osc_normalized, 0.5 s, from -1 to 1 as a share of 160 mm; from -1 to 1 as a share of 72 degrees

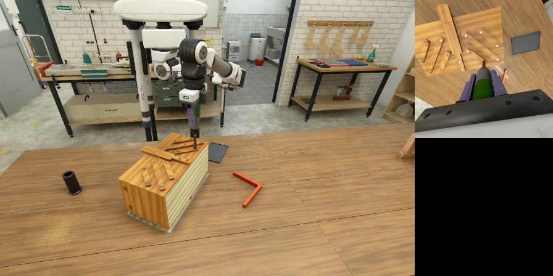R 713 89 1048, 1 0 -100, -86 50 -1, 31. Base. Camera 1335 30 1380, -83 14 -54, 15 99 2

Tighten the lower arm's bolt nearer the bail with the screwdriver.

[0.000, 0.000, 0.000, 0.000, 0.000, 0.000, 1.00, 0.000, 0.000, 0.000]
